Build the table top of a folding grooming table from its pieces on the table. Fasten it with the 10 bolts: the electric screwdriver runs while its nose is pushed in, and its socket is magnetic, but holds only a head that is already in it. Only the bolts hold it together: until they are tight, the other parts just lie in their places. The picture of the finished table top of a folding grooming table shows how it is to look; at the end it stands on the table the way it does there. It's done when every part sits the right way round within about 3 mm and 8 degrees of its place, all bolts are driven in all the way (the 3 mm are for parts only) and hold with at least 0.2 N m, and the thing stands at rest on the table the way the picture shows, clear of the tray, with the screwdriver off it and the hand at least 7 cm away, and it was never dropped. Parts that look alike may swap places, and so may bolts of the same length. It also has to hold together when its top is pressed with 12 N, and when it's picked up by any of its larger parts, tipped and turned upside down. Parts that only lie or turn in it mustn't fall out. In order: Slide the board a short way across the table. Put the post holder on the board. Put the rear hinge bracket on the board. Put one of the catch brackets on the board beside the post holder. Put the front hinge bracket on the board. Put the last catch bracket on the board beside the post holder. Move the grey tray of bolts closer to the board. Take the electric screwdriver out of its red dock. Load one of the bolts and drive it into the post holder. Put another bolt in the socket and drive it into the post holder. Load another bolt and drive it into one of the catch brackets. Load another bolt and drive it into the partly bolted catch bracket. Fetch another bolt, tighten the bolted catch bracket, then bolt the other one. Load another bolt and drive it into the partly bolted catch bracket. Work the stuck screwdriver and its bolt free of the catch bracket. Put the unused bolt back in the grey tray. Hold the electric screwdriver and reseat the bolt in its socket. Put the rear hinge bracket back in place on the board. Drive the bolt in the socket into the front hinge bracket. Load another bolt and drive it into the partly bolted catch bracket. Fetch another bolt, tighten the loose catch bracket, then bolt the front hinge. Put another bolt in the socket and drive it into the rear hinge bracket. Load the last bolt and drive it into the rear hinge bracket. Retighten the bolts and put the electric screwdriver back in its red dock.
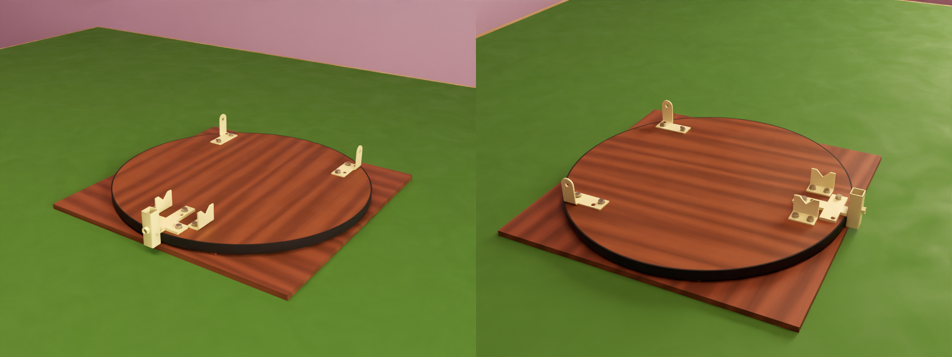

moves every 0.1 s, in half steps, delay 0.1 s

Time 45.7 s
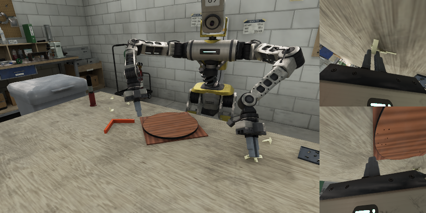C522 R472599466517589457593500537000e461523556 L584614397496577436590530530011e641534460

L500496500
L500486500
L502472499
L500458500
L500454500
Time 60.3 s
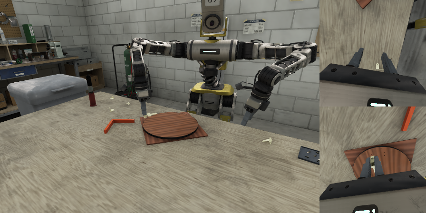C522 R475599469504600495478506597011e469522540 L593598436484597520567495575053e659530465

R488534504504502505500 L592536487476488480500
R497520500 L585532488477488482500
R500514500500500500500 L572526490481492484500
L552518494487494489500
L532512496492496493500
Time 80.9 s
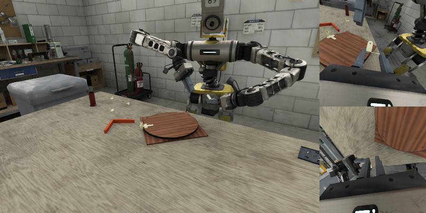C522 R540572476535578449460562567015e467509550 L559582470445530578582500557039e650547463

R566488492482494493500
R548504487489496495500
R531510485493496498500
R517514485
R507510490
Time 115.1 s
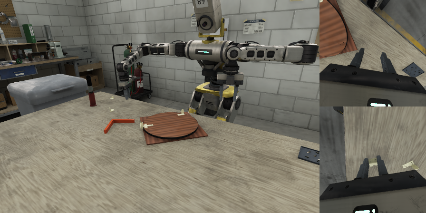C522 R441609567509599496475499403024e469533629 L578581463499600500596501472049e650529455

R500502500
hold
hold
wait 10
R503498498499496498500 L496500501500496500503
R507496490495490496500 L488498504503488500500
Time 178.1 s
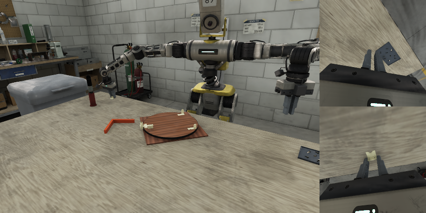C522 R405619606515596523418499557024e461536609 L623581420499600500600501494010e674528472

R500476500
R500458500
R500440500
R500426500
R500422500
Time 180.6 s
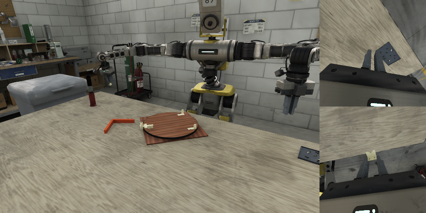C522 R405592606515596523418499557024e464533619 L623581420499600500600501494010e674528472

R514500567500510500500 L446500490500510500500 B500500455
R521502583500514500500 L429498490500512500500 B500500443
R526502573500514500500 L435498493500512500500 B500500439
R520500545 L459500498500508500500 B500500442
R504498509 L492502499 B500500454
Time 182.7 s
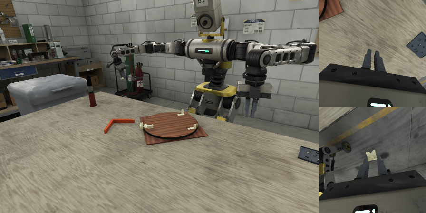C522 R421592649521596519434500575024e481532648 L582581417499600499595501469010e646528453

R540498429485474476500 L448490561500500497500
R548496420483470473500 L442488567500500497500
R552494415479470471500 L437488570500500497504
R554492414477470472500 L434488573500500497500
R554494414476470473500 L434490573500502497500e443482487
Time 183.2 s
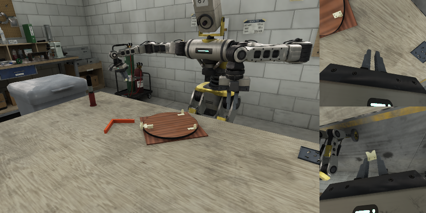C522 R432591631538592513421525556024e480532646 L569578433501600499595499469014e639526450

R555498413474472472500 L439490572500502497500
R554500411473472473500 L437488570499500498500
R553496409471474474500 L435488570499500498500
R551494411470474475500e482494471 L436488572500500497503
R550492412468474476500 L436488572
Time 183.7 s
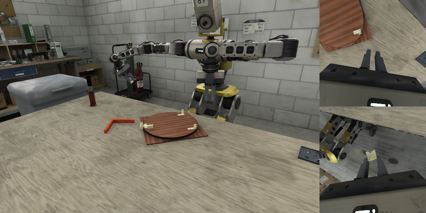C522 R446590607556582505419554525024e476532642 L552575452503600498595496468014e622522447

R548492410468476476500 L434490573500500497496
R550494412466478478500 L437494573
R551494413465480479500 L437492573499502498500
R550494416462480478500e482502466 L437488573499502498507
R551492418462480478500 L437484573
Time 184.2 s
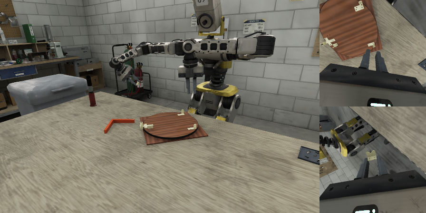C522 R461588581574567495433573485024e470532632 L533572474506600498594493467014e595518451

R549492417463482480500 L439486572502500499500
R549492417461484481500 L439488572500500497500
R548494416460486482500 L436486572
R548494416460488482500 L434486573499500498500e422486557
R550492416460488482500e487516455 L436488572
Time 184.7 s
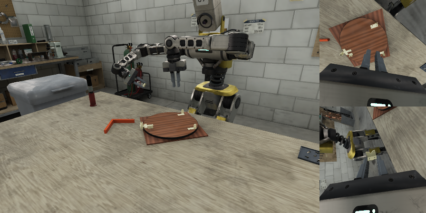C522 R473586561585551488450572452024e467535623 L518569492509600498594491468014e577516459

R550490416458490483500 L436488572499500498500
R546488414457492485500 L436488572
R545492415457492485500 L441494565500502497500
R548494416457494485500 L450502557
R547494419458496486500 L463512542500500500500
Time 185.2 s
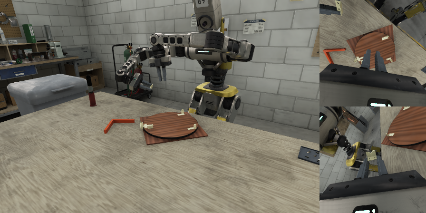C522 R486584538593532481466553423024e464541610 L501566511511599497594488467014e558514478

R543494427462498488500 L479522525
R534494438469500491500 L491526511
R521496455478502494500 L500522503
R513498473488500497500 L503514500
L502506499
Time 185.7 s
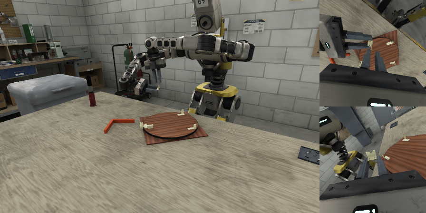C522 R496583520596515475472529409024e465549598 L496571517512599497594488467014e553517485

R502500499499500498500
hold
hold
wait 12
L500504500
L503510500
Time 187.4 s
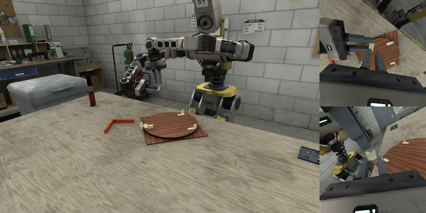C522 R497583519596514475472528408024e465550597 L496572517511599497594488467014e553518484

L503520500499500498500
L503526500
L503526500
L504520499500500500495
L502512499
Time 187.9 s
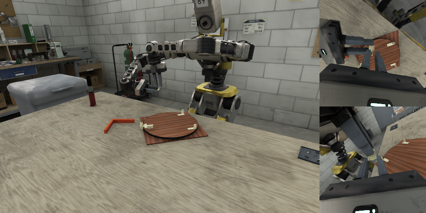C522 R497583519596514475472528408024e465550597 L497577517512599496594487467014e553520484

L500508500
hold
hold
L500500500500500500492
hold
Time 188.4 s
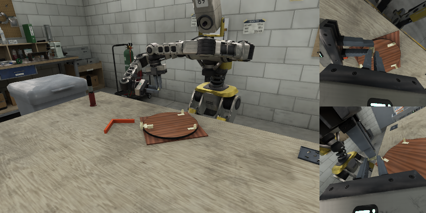C522 R497583519596514475472528408024e465550597 L497579517512599496594488467008e553521483

hold
R500500500
L500500500500500500500
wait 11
R500500500500500500514
R500500500500500500505
hold
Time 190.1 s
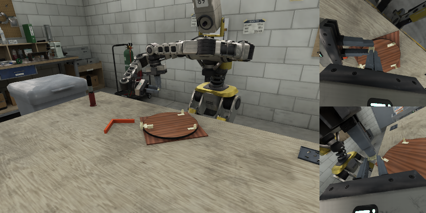C522 R497583519596514475472528408029e465550597 L497579517512599496594487468000e553521483

hold
R498500501500500500506
R496500501
R488498501
R476496505
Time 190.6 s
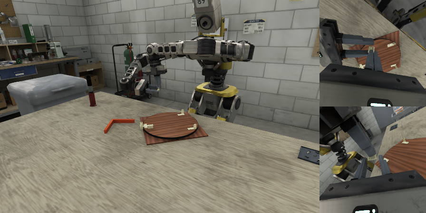C522 R496583519596514475472528408035e465550597 L497579517512599496594487468000e553521483

R461494511500500503500
R443492520500500507500 L499500498500502500500
R433494527503498518500 L497504492501506502500
R432498535504498532500 L492510479501516504500e506498488
R433502544506498545500 L486518463501528509500
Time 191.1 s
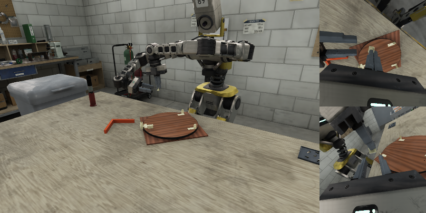C522 R483581524594523476470526408035e464545598 L496579516511599496593488464000e553521482

R436504552507496557500 L479526448502540513500
R437506553509496563500 L474532434502550516500
R436502554508494566500 L470532428500554517500
R434500556510494565500 L468534429499556518500
R432502557510492565500 L468536429496558518500
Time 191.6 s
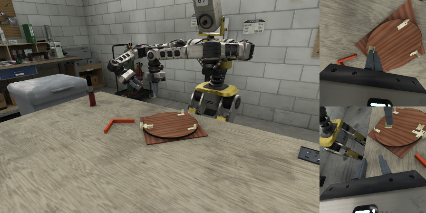C522 R467582537573566481463515408035e464534608 L490586502498600496574499433000e558525475

R432502557511492566500 L470534428493556518500
R431498558513492565500 L469534431491554519500
R432494557513492562500 L470536438490550517500
R437496553513492555500 L475538449491542514500
R449498542512494543500 L486538463493528510500
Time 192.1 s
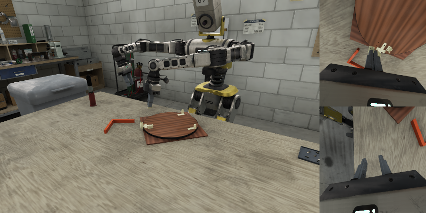C522 R449581552524597493464502407035e467526621 L482595484479598495533502406000e563532469

R466498528508496529500 L493538480496516505500
R479498515505498516500 L497534492
L499524498
L500514503
hold
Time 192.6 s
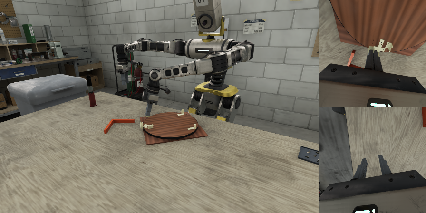C522 R441581559500600500467500406035e468525626 L480604478474597496519500402000e564537468

L500502500
hold
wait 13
L502504499
L503510498
L505520496499500498500
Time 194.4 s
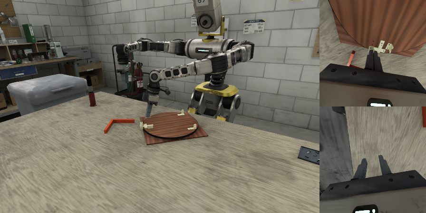C522 R441581559500600500467500406035e468525626 L480606479474597496519501402000e564538468

L504526495
L500528497
L502524499
L500516500
L502512499
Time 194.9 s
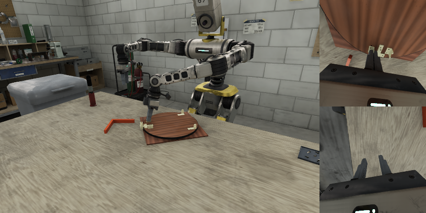C522 R441581559500600500467500406035e468525626 L481612478475597495519500402000e564541469

L500508500
L500506500
L500504500
L500504500
hold
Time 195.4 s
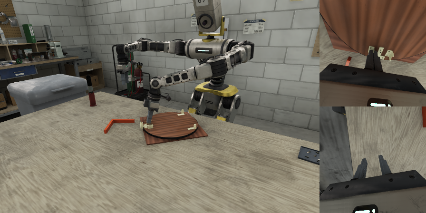C522 R441581559500600500467500406035e468525626 L481614478475597495519500402000e564542469

hold
hold
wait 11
L500504500499498498514
L500504500499498498506
L500502500500500500504
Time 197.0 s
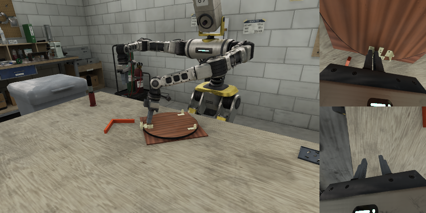C522 R441581559500600500467500406035e468525626 L481614478475597495520499402012e564542469

hold
L499496498
hold
hold
hold
L501496502
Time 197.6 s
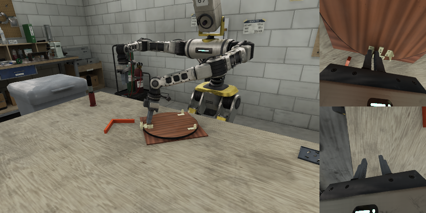C522 R441581559500600500467500406035e468525626 L481614477475597495519500402008e563542469

L504486499
L509472499
L511460502
L512450503
L510454503
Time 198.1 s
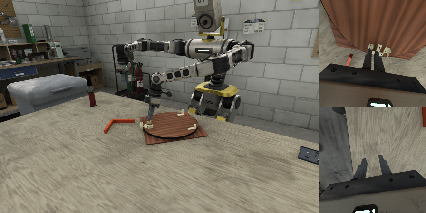C522 R441581559500600500467500406035e468525626 L482607478475597495519500402008e565539467

L507466502
L504482502
hold
hold
hold
hold
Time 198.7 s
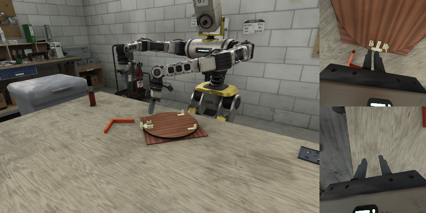C522 R441581559500600500467500406035e468525626 L484601478475597495519500402008e567534465

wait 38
L504500499502498499504
L515500494502494499500
L531500485503488500507
L552502472504480499500
L568504465508474497509
